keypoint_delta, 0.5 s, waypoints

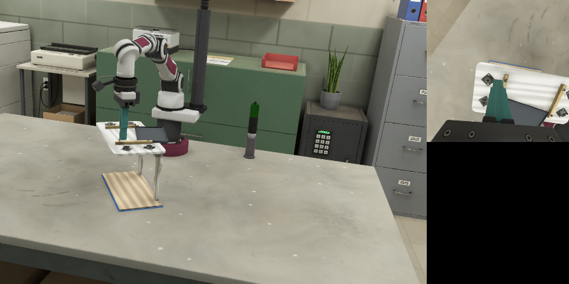R -227 443 1308, -1 100 1, -47 -1 88, 0. Camera 669, 3 32 95, 100 -9 0

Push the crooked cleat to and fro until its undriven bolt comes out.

R500512500501501499501501499
